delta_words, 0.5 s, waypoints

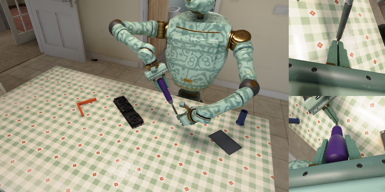R 107 571 878, 46 86 -21, -87 38 -33, 37. L 201 734 830, -37 65 67, 74 -23 63, 2. Base. Camera 821, 0 58 81, 100 -1 0

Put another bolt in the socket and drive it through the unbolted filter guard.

R up 1 tipaway 0 close 10 L left 2 up 4 close 2 B500500500
